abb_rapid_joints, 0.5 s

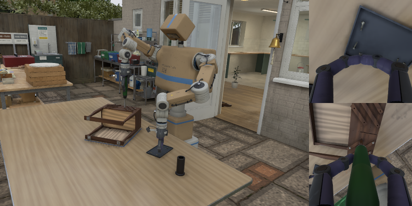R joints 121 10 -113 98 -70 27 -48, 381 -127 296, 0 -1 -100, -71 -71 1, 22, tips 0 -18 145, 0 21 146. L joints 60 37 -81 79 -75 -24 171, 387 307 23, 2 2 -100, -72 -69 -3, 0, tips 0 7 129, 0 -5 130. Torso joints 553. Base. Camera 1124 1257 654, -56 -78 -28, -82 57 4
T_ROB_R: MoveAbsJ [121.2,10.0,-112.8,97.9,-69.7,27.3,-48.1], vmax, fine, tool0;
T_ROB_R: g_MoveTo 22.4;
T_ROB_R: Set_thumb [0.0,-18.3,144.9];
T_ROB_R: Set_index [0.0,20.7,145.7];
T_ROB_L: MoveAbsJ [60.0,36.6,-80.8,79.1,-75.1,-23.6,171.4], vmax, fine, tool0;
T_ROB_L: g_MoveTo 0.0;
T_ROB_L: Set_thumb [0.0,6.7,129.1];
T_ROB_L: Set_index [0.0,-5.3,129.8];
Set_torso [552.8];
Set_base [0.0,0.0,0.0];

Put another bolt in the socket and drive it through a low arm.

T_ROB_R: MoveAbsJ [120.1,10.0,-113.4,98.2,-69.1,26.3,-48.0], vmax, fine, tool0;
T_ROB_R: g_MoveTo 7.4;
T_ROB_R: Set_thumb [0.0,8.6,131.5];
T_ROB_R: Set_index [0.0,-19.7,123.9];
T_ROB_L: MoveAbsJ [60.1,36.6,-80.8,79.0,-75.2,-23.5,171.4], vmax, fine, tool0;
T_ROB_L: g_MoveTo 0.4;
T_ROB_L: Set_thumb [0.0,5.7,127.9];
T_ROB_L: Set_index [0.0,-0.3,126.8];
Set_base [0.0,-0.2,0.0];
